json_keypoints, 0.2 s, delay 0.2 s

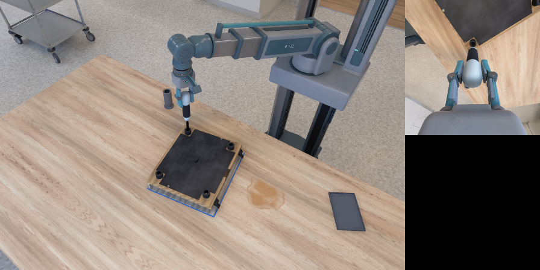R 577 -268 244, -1 1 -100, 94 -33 -1, 36. Base. Camera 1216 299 1032, -52 -40 -76, -59 80 -2
{"arm": {"points": [577.4, -268.4, 363.7, 550.5, -258.4, 244.0, 602.9, -276.8, 243.5]}, "base": [0.0, 0.0, 0.000]}

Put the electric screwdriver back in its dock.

{"arm": {"points": [577.7, -268.7, 383.6, 567.6, -264.4, 263.7, 586.4, -271.1, 263.6]}}
